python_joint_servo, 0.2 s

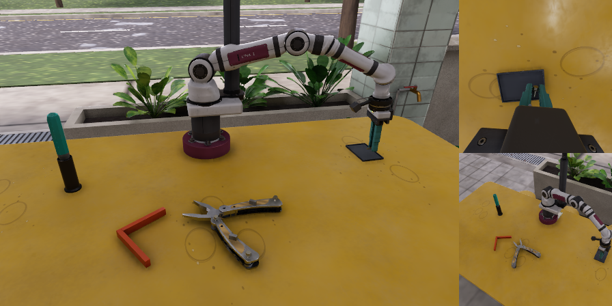R joints -72 68 47 -19 71 -30, 170 546 43, 0 8 -100, 99 -14 -1, 14. Camera 1041 -95 548, -87 15 -48, 17 99 0
arm.servo_j([-1.259, 1.179, 0.828, -0.327, 1.247, -0.528])
arm.gripper.move(0.014)

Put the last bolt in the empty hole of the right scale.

arm.servo_j([-1.185, 1.043, 1.046, -0.282, 1.168, -0.788])
arm.gripper.move(0.000)
